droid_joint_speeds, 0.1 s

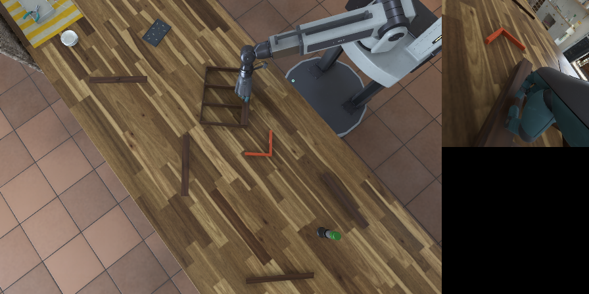R joints 30 75 99 37 -70 -86, 598 -193 55, -2 0 -100, 71 70 -2, 0, tips 18 33 104, 19 62 105, 7 32 70, -8 29 64, -17 31 56. Torso joints 663. Base. Camera 1022 181 1434, -11 -17 -98, -79 62 -2

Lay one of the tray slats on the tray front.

[0.00, 0.00, 0.000, 0.00, 0.00, 0.00, 1.00, 0.000, 0.000, 0.000, 0.000, 0.000, 0.000, 0.000, 0.000, 0.000, 0.000, 0.000, 0.000, 0.000, 0.000, 0.000, 0.000, 0.000, 0.000, 0.00]
